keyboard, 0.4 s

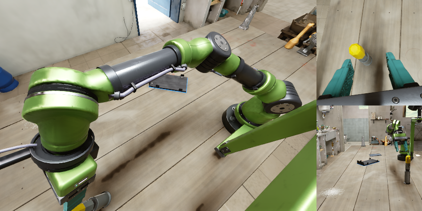R -189 282 -24, -40 81 -44, -74 0 67, 60. Camera 531, 0 85 52, 100 0 0

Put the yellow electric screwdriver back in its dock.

> d3 f1 w68
